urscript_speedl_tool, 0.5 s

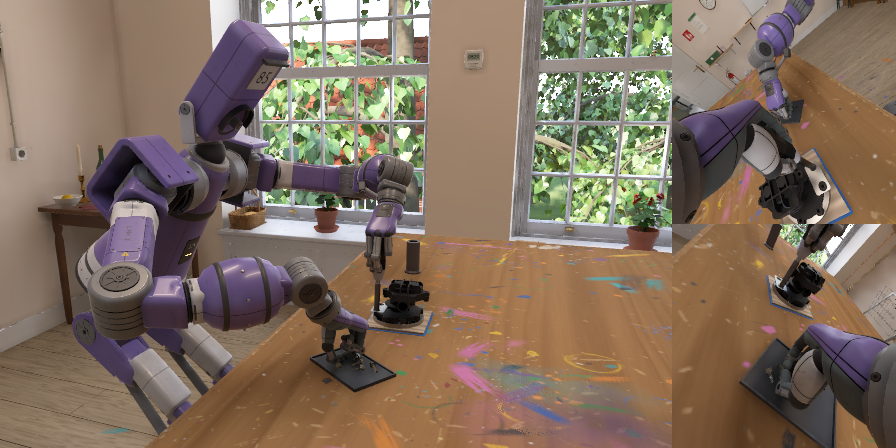R 10 497 955, 0 100 0, 74 0 68, 0, tips 18 40 105, 19 54 107, 7 45 63, -10 43 56. L 90 359 1149, 2 100 -2, 34 2 94, 22, tips 15 -26 124, 24 -62 125, 7 -64 126, -10 -44 56. Base. Camera 1256, 0 22 97, 100 1 0

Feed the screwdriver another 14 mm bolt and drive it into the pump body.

speedl(in_tool([0.000, 0.000, 0.000, 0.00, 0.00, 0.00]), a=5) # right
rq_move(255) # right
set_thumb([0.000, 0.000, 0.000]) # right
set_index([0.000, 0.000, 0.000]) # right
set_middle([0.000, 0.000, 0.000]) # right
set_ring([0.000, 0.000, 0.000]) # right
speedl(in_tool([0.000, -0.002, -0.023, 0.00, 0.00, 0.00]), a=5) # left
rq_move(238) # left
set_thumb([0.001, -0.005, -0.004]) # left
set_index([0.001, 0.003, 0.000]) # left
set_middle([0.001, 0.002, -0.002]) # left
set_ring([0.000, 0.000, 0.000]) # left
set_base([0.000, 0.000, 0.000])
